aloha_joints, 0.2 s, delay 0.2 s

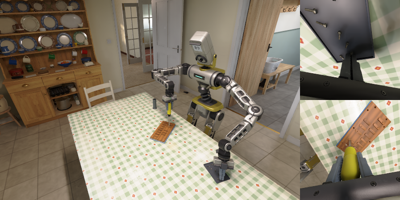R joints 87 23 -89 104 -93 90 0, 394 -37 223, 0 0 -100, 99 -14 0, 32. L joints 34 68 -60 75 -124 50 -121, 442 541 18, 27 25 -93, -68 73 0, 2. Torso joints 453. Base. Camera 1137 885 936, -46 -76 -47, -84 54 -5
[0.600, 1.180, -1.050, 1.306, -2.167, 0.873, -2.106, 0.01, 1.517, 0.399, -1.562, 1.818, -1.619, 1.567, -0.005, 0.29, 0.453, 0.000, 0.000, 0.000]

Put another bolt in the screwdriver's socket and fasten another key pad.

[0.600, 1.177, -1.051, 1.301, -2.168, 0.871, -2.108, 0.00, 1.515, 0.397, -1.563, 1.818, -1.621, 1.566, -0.002, 0.00, 0.453, 0.000, 0.000, 0.000]
